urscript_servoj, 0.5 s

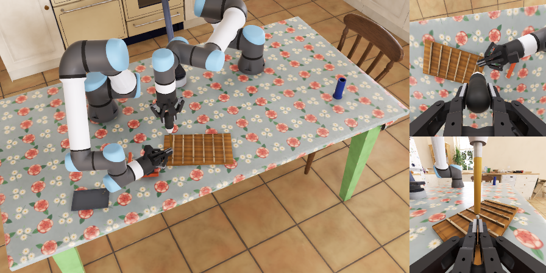R joints -21 35 108 63 38 8, 504 -247 832, -28 95 -11, 96 28 0, 2. L joints 46 40 48 89 90 39, 498 -224 1030, 2 -2 -100, -11 -99 1, 36. Camera 1603 -565 2151, -62 28 -73, 42 91 -1
servoj([-0.3730, 0.6107, 1.8891, 1.1031, 0.6654, 0.1432]) # right
rq_move(250) # right
servoj([0.8011, 0.6915, 0.8343, 1.5460, 1.5750, 0.6861]) # left
rq_move(148) # left

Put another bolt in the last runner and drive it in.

rq_move(255) # right
servoj([0.8002, 0.6929, 0.8451, 1.5587, 1.5750, 0.6853]) # left
rq_move(174) # left
